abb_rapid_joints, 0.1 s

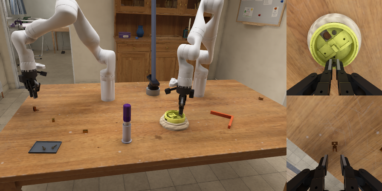R joints -32 49 70 106 -51 64 -101, 184 -752 108, 0 0 -100, 68 74 0, 28. L joints 30 38 -11 97 10 45 69, 442 42 88, 0 0 -100, -91 42 0, 7. Camera 1357 -371 578, -90 20 -39, 20 98 4
T_ROB_R: MoveAbsJ [-32.1,48.9,69.6,105.9,-51.4,64.1,-101.4], vmax, fine, tool0;
T_ROB_R: g_MoveTo 27.7;
T_ROB_L: MoveAbsJ [29.8,38.4,-11.2,97.2,10.1,45.5,69.3], vmax, fine, tool0;
T_ROB_L: g_MoveTo 7.1;

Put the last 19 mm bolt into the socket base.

T_ROB_L: MoveAbsJ [29.7,38.9,-11.1,97.4,10.3,44.8,69.3], vmax, fine, tool0;
T_ROB_L: g_MoveTo 0.0;
